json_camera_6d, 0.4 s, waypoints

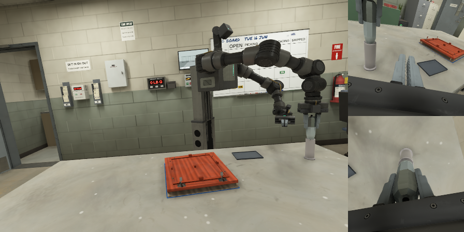R 706 52 838, 9 98 18, 94 -3 -33, 34. L 692 50 1020, -56 25 -79, -82 -2 57, 6. Base. Camera 428, -9 -98 -16
{"right": {"position": [0.706, 0.052, 0.838], "rotation": [0.316, -0.197, 0.928, 0.944, -0.028, -0.327], "gripper": 0.034}, "left": {"position": [0.692, 0.050, 1.020], "rotation": [-0.128, -0.967, -0.219, -0.820, -0.021, 0.572], "gripper": 0.006}, "base": [0.000, 0.000, 0.000]}

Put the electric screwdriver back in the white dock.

{"right": {"position": [0.707, 0.052, 0.838], "rotation": [0.316, -0.197, 0.928, 0.944, -0.028, -0.327], "gripper": 0.060}, "left": {"position": [0.691, 0.049, 1.020], "rotation": [-0.129, -0.967, -0.219, -0.820, -0.021, 0.572], "gripper": 0.008}, "base": [0.000, 0.000, 0.000]}
